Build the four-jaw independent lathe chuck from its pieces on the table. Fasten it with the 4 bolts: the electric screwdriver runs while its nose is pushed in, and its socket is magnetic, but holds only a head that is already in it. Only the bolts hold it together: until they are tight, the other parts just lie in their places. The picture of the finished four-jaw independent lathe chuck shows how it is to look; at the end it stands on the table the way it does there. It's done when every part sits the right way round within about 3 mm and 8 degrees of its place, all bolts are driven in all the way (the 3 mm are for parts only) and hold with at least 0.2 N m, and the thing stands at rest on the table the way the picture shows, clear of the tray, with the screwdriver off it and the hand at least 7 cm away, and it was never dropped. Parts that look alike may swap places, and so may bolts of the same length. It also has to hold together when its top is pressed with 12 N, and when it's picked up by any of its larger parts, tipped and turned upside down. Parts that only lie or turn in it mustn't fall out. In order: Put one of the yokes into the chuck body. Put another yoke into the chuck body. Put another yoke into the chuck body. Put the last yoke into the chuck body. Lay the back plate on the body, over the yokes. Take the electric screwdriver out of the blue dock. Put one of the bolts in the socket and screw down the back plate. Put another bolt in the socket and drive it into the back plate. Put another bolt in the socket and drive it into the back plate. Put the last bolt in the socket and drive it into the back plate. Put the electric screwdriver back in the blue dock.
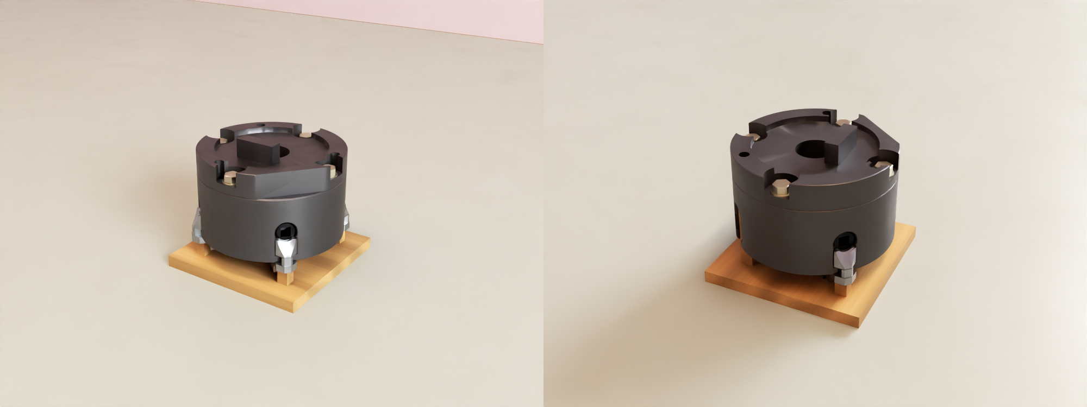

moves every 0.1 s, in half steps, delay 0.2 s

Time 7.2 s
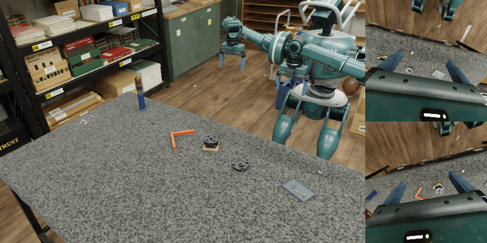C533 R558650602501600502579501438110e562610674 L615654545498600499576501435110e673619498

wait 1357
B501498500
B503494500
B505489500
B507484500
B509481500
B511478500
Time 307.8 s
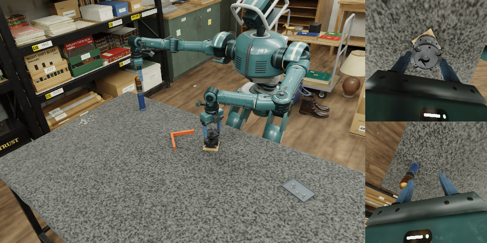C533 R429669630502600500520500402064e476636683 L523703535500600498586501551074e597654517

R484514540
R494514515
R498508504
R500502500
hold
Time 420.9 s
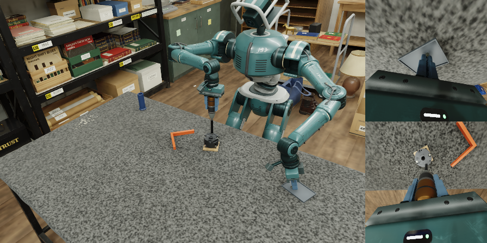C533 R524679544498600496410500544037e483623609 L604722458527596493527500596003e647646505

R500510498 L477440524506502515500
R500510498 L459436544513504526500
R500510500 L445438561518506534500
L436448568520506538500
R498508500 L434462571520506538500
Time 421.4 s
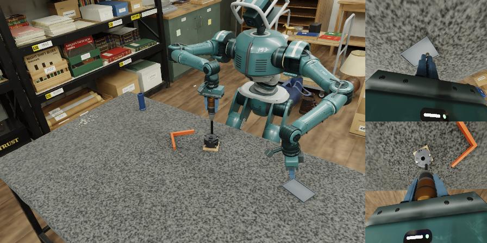C533 R523680544498600497410500544037e483624608 L599709463515599498529498596004e654640505

L431472577518506538500
L431476579516506538500
R500510500 L427476583516506540500e517504506
L423476582516506540500
L423480582516506540500
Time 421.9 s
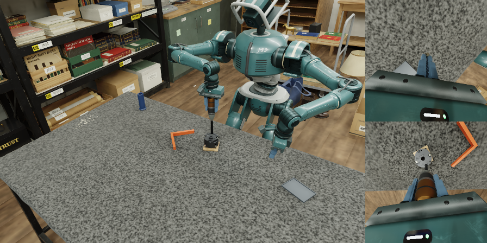C533 R523680544498600497410500544037e483624609 L582698483480597514536494593003e662640507

R500508500 L425486583516504540500
R500510500 L427492583514504540500
L427498583514504542500
L429502583513504544500
L433508577514504542500
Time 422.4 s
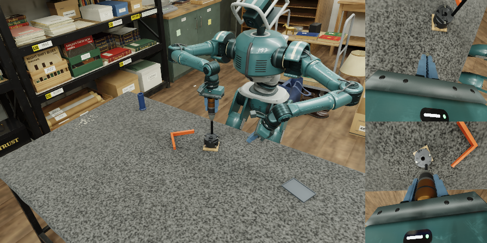C533 R523681544498600496410500544037e483624609 L562694506447580528543497590003e663645509

L443518566512502539500e487546507
L459526548509502531500
L477530526
L491522511
R500508498 L498510504
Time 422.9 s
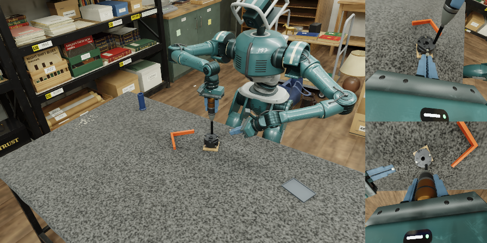C533 R523681544498600496410500544037e483625609 L547697525424553537546503589003e661656510

L500504502500500500500
R500510500
hold
hold
hold
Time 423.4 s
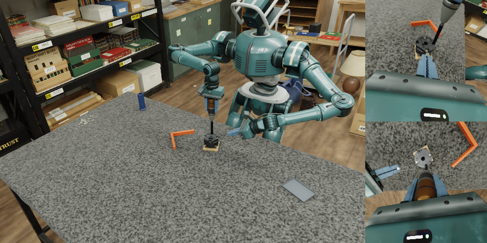C533 R523681544498600497410500544037e483625608 L546700526423552538546503589003e660658511

hold
hold
hold
hold
hold
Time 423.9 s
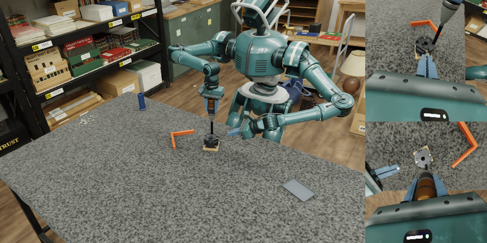C533 R523682544498600496410500543037e483625609 L546700526423552538546503589003e660658510

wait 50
R500504500
R500498500
R500490500
R500484500
R500466500 L500500500
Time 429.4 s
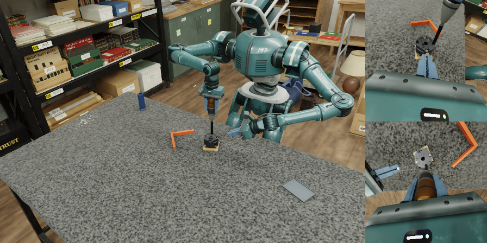C533 R523681544498600496410500544037e483625609 L546700526423552538546503589003e660658510

R502446498498500498500
R509436491497500492500
R519426474492500483500
R530432461486500476500
R539460452485500472500
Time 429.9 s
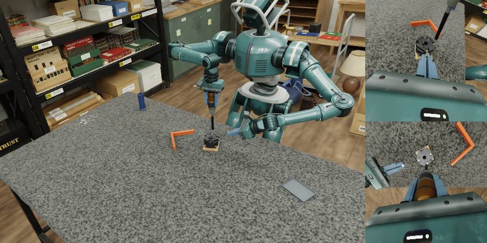C533 R524671543501600495411503544037e483620609 L546700526423552538546503589003e660658510

R537490458488500477500
R525508472493500487500
R513510489
R506506499
R502500500
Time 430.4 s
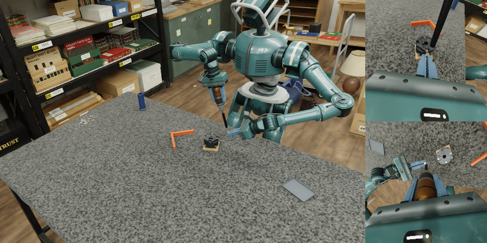C533 R533663533521597485413525543037e486622606 L545701526423552538546503589003e660658510

R500498500500500498500
L500498500
L500500500
hold
hold
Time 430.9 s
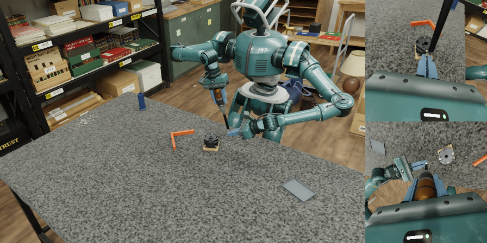C533 R534664532522596485414526543037e486622605 L545700526423552538546503589003e659658510

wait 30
L502494502
L502490504498500502500
L502488504
L502490504
L500492502
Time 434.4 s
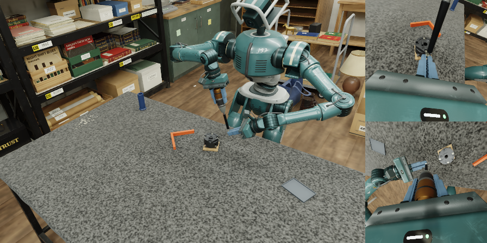C533 R534664532522596485414526543037e486622605 L546699527423551537546504589003e660658510

L498494502
L500496504
L497496506
L496498502498500498500
L496498498497500494500
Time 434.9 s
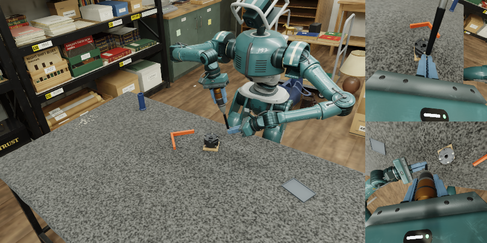C533 R534663532522596485414526543037e486622605 L546698527423552537546504589003e660657510

L500498498495500489500
L502496500492500485500
L504496500490500481500
R502500500498492500500 L504496498492500483500
R502500500492466503500 L502496498495500489500
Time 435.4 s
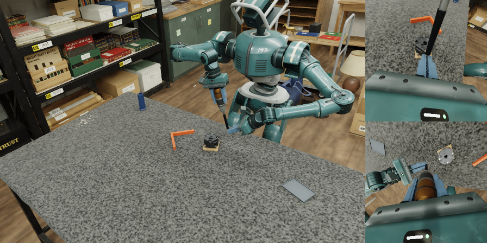C533 R534663532521597485414526543037e486622605 L545697527429562534546505589003e658653508

R502500500485440506500 L500496498497500494500
R500502502481420510500
R500502502479408512500e498508500
R500502502479402512500 L500496502
R500502502481410510500
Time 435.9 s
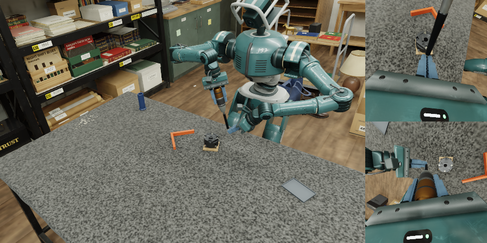C533 R535663532523596484403524502037e486624605 L546697527435569531546504588003e655649507

R502504500487440507500 L500496500
R502500500494474503500
R502498500502504500500 L500496500
R500498500506522497500
R500498500504518498500
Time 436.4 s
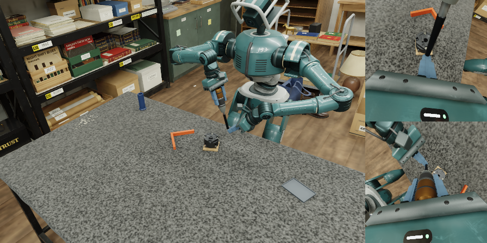C533 R536663532526596485421512440037e485626605 L546696527434569531547504588000e655649507

hold
hold
hold
hold
hold
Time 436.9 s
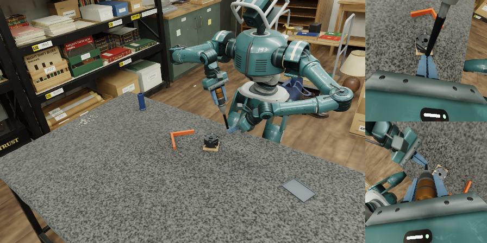C533 R536663532525596485415514450037e485625605 L546696527434569531546504589003e655649507

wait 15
L500500500500500500514
L500502500500500500511
L502504500
L508498497
L517490492
